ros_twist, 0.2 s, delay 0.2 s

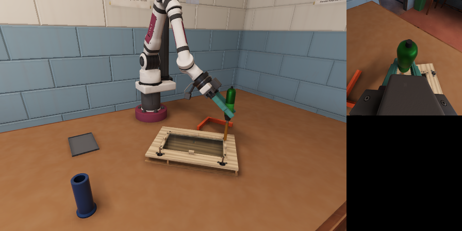R 433 121 156, 61 44 -66, 59 -81 0, 31. Camera 873 -397 426, -78 48 -40, 52 86 2

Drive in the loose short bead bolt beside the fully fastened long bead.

twist: {linear: {x: 0.000, y: 0.000, z: -0.002}, angular: {x: 0.00, y: 0.00, z: 0.00}}
gripper: {position: 0.000}
